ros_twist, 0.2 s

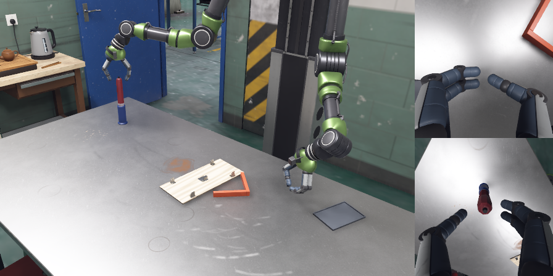R 368 -679 238, -2 -1 -100, -77 64 1, 60, tips 0 -39 145, 12 38 146, -12 38 146. L 373 279 62, 29 -20 -93, -33 -94 10, 12, tips 0 15 130, 12 -14 131, -12 -14 131. Base. Camera 1408 800 836, -67 -59 -46, -67 75 2

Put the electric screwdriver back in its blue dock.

right_twist: {linear: {x: 0.005, y: 0.002, z: 0.104}, angular: {x: 0.01, y: -0.01, z: 0.00}}
right_gripper: {position: 0.060}
right_thumb: {thumb_x: 0.000, thumb_y: 0.000, thumb_z: 0.000}
right_index: {index_x: 0.000, index_y: 0.000, index_z: 0.000}
right_middle: {middle_x: 0.000, middle_y: 0.000, middle_z: 0.000}
left_twist: {linear: {x: 0.000, y: 0.000, z: 0.000}, angular: {x: 0.00, y: 0.00, z: 0.00}}
left_gripper: {position: 0.012}
left_thumb: {thumb_x: 0.000, thumb_y: 0.000, thumb_z: 0.000}
left_index: {index_x: 0.000, index_y: 0.000, index_z: 0.000}
left_middle: {middle_x: 0.000, middle_y: 0.000, middle_z: 0.000}
cmd_vel: {linear: {x: 0.000, y: 0.000}, angular: {z: 0.00}}
